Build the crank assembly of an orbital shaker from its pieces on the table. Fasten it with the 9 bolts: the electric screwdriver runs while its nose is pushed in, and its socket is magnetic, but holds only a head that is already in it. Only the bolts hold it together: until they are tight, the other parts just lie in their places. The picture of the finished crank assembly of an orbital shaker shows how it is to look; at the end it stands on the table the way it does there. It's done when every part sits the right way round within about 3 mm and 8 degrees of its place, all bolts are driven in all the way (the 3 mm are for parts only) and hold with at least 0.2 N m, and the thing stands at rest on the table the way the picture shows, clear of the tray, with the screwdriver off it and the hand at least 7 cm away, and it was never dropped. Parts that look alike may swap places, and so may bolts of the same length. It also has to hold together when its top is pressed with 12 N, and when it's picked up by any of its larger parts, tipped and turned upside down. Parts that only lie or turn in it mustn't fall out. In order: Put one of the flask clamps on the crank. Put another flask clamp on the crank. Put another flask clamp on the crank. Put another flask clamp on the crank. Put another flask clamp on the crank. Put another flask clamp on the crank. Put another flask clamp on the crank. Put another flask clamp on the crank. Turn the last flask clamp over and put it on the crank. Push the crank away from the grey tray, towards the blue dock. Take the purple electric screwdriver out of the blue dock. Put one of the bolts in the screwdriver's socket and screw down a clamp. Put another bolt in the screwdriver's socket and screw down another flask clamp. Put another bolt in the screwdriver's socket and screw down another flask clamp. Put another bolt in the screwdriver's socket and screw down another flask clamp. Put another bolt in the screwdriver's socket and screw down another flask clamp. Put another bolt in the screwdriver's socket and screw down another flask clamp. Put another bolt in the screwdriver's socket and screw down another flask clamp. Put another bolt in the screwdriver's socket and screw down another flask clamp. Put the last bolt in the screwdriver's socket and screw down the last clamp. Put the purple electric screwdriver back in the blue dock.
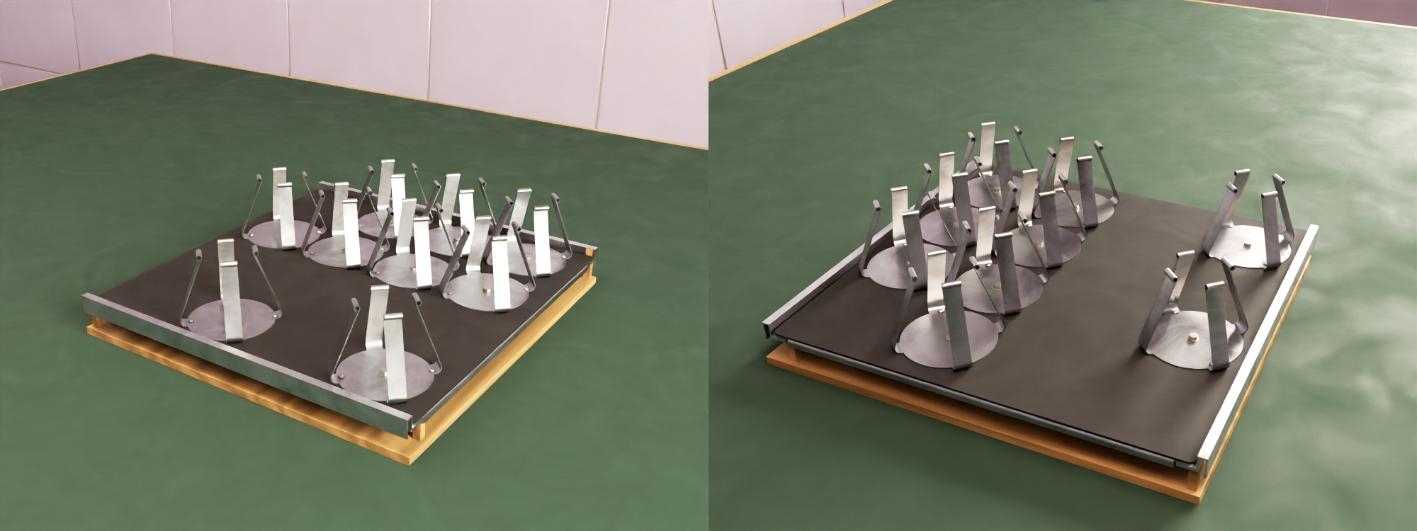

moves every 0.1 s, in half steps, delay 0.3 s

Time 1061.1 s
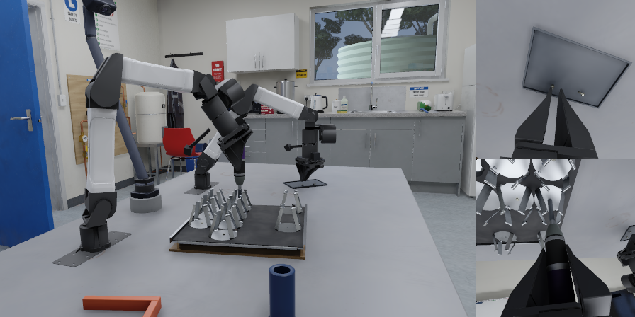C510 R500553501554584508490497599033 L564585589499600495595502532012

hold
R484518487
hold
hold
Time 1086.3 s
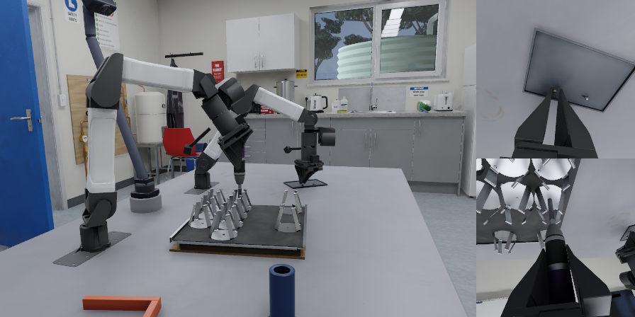C510 R501551501555583508490497599033 L563588589499600495595503531012

R499438496
R498434494
R496436495
R495448493
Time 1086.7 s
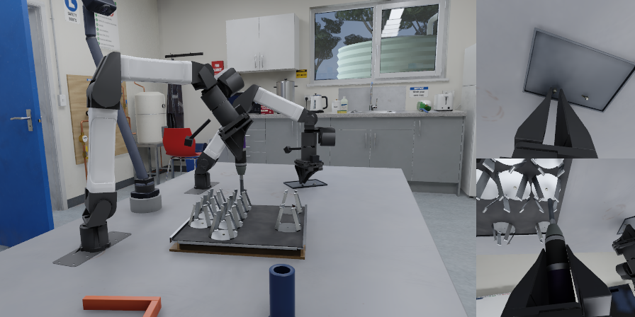C510 R501544502557582509490497599033 L563588589499600495595503531012

R495462493
R494478491
hold
hold
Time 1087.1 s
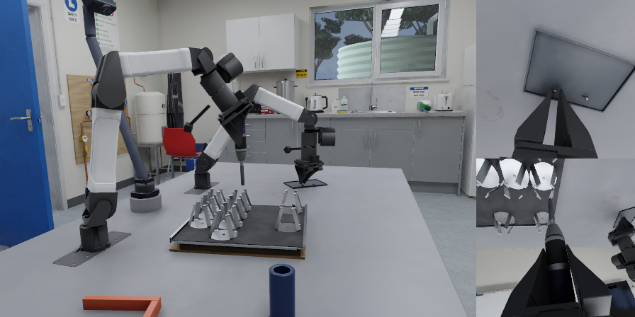C510 R502535502557581509489496599033 L563588589499600495595503531012

hold
R506494500
hold
R509492501
